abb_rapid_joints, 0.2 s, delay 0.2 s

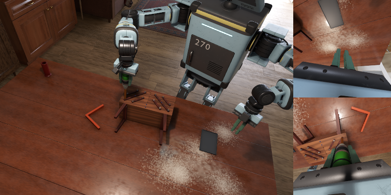R joints 94 36 -82 80 -95 95 23, 538 -241 291, -1 -1 -100, 34 -94 1, 37. L joints 104 74 -104 127 -109 67 -133, 406 329 252, 34 -5 -94, 17 98 1, 12. Torso joints 511. Base. Camera 1142 270 1019, -59 -36 -73, -60 79 9
T_ROB_R: MoveAbsJ [94.4,36.3,-81.6,79.5,-94.6,95.5,22.7], vmax, fine, tool0;
T_ROB_R: g_MoveTo 37.3;
T_ROB_L: MoveAbsJ [103.8,74.0,-104.3,126.6,-109.4,67.1,-133.2], vmax, fine, tool0;
T_ROB_L: g_MoveTo 12.0;
Set_torso [511.4];
Set_base [0.0,0.0,0.0];

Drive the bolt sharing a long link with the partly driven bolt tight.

T_ROB_R: MoveAbsJ [94.6,36.4,-81.5,79.7,-94.5,95.5,22.8], vmax, fine, tool0;
T_ROB_R: g_MoveTo 0.0;
T_ROB_L: MoveAbsJ [103.9,74.1,-104.2,126.7,-109.4,67.1,-133.2], vmax, fine, tool0;
Set_base [0.0,-0.2,0.0];
